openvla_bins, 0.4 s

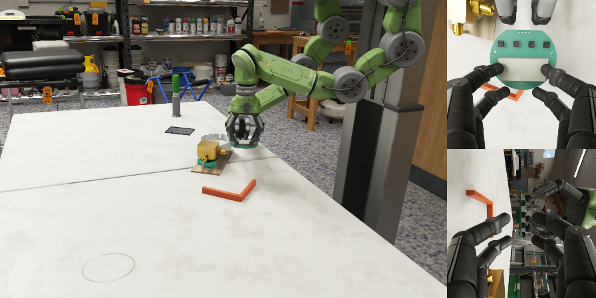R 64 -43 1396, 3 37 -93, 3 -93 -37, 28, tips 18 -22 147, 18 22 147, -18 22 147, -18 -21 147. L 65 -30 1309, -2 93 38, 100 2 3, 48, tips 19 33 146, 18 -32 146, -18 -24 145, -18 24 145. Base. Camera 1355, 3 -93 -37

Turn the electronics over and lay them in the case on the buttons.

128 132 120 126 128 128 26 128 134 126 128 119 126 128 120 126 128 137 126 128 128 128 128 128 128 68 128 121 125 128 138 125 128 137 125 128 119 125 128 128 128
